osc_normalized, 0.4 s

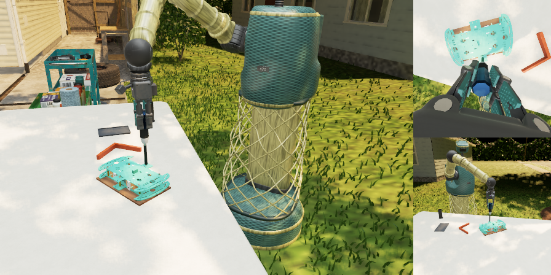R 908 -170 217, -1 1 -100, -65 -76 0, 26. Base. Camera 1685 487 599, -81 -43 -40, -48 88 3

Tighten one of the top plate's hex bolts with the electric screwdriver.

[-0.001, 0.003, 0.000, 0.000, 0.000, 0.000, 1.00, 0.000, 0.000, 0.000]
